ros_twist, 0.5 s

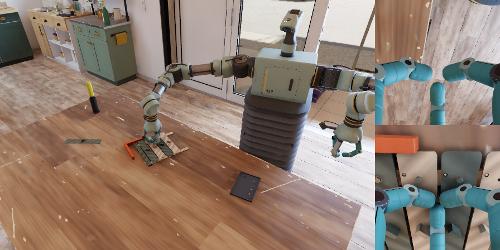R 431 -559 10, 0 0 -100, -46 89 0, 7, tips 0 -12 132, 10 6 132, -10 5 132. L 369 294 173, 0 0 -100, -88 -47 0, 15, tips 0 15 132, 13 -8 133, -14 -8 133. Base. Camera 1307 92 844, -74 -38 -56, -44 90 -3

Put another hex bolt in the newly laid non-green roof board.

right_twist: {linear: {x: 0.005, y: -0.004, z: -0.001}, angular: {x: 0.00, y: 0.00, z: 0.00}}
right_gripper: {position: 0.008}
right_thumb: {thumb_x: 0.000, thumb_y: 0.000, thumb_z: 0.000}
right_index: {index_x: 0.000, index_y: 0.000, index_z: 0.000}
right_middle: {middle_x: -0.002, middle_y: 0.002, middle_z: 0.001}
left_twist: {linear: {x: 0.000, y: 0.000, z: 0.000}, angular: {x: 0.00, y: 0.00, z: 0.00}}
left_gripper: {position: 0.015}
left_thumb: {thumb_x: 0.000, thumb_y: 0.000, thumb_z: 0.000}
left_index: {index_x: 0.000, index_y: 0.000, index_z: 0.000}
left_middle: {middle_x: 0.000, middle_y: 0.000, middle_z: 0.000}
cmd_vel: {linear: {x: 0.000, y: 0.000}, angular: {z: 0.000}}
